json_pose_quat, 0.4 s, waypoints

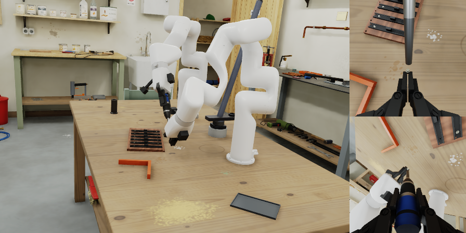R 380 168 234, 0 58 -82, -67 -60 -43, 31. L 379 296 101, 0 -61 -79, -100 0 0, 2. Camera 873 1490 560, -37 -89 -27, -93 36 7
{"right": {"position": [0.380, 0.168, 0.234], "rotation": [0.285, -0.889, 0.341, 0.107], "gripper": 0.031}, "left": {"position": [0.379, 0.296, 0.101], "rotation": [0.229, 0.670, -0.669, 0.226], "gripper": 0.002}}

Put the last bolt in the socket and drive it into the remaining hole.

{"right": {"position": [0.381, 0.176, 0.221], "gripper": 0.000}, "left": {"gripper": 0.001}}
